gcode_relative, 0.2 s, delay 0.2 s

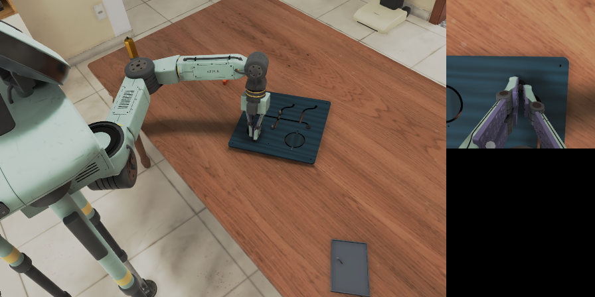R 698 15 53, -19 -11 -98, -56 83 1, 6. Base. Camera 178 -699 1014, 31 57 -76, 80 -58 -11

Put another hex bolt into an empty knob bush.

G91 G1 X0.0 Y0.0 Z-2.0 A0.0 B0.0 C0.0 S0.2
